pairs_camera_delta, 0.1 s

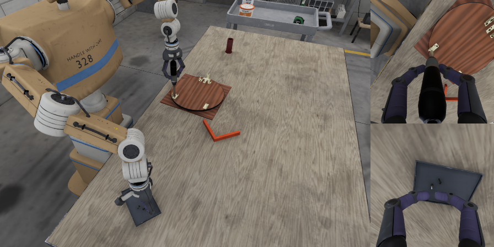R -142 287 833, -1 70 71, -63 -56 54, 9, tips 0 -13 130, 0 12 131. L -56 -233 1157, 2 72 70, 92 -29 27, 23, tips 0 20 146, 0 -20 146. Base. Camera 824, 1 -70 -71

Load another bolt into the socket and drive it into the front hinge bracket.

R: position x=+0 y=+0 z=+0 grip=-1 thumb thumb_x=+0 thumb_y=+0 thumb_z=+0 index index_x=+0 index_y=+0 index_z=+0 | L: position x=+0 y=+1 z=+1 rotation rx=+0.0 ry=+0.1 rz=+0.0 grip=-15 thumb thumb_x=+0 thumb_y=-23 thumb_z=-10 index index_x=+0 index_y=+36 index_z=-19
